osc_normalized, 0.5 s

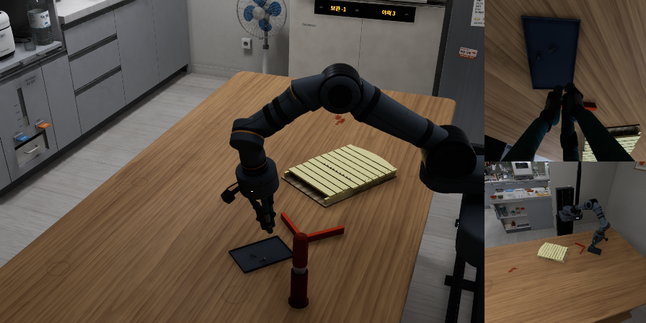R 613 108 66, -10 -21 -97, 99 7 -11, 10. Base. Camera 192 1249 945, 34 -80 -49, -92 -39 -2

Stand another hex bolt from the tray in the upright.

[-0.006, -0.617, 0.036, 0.094, -0.034, 0.520, 0.86, 0.000, 0.000, 0.000]
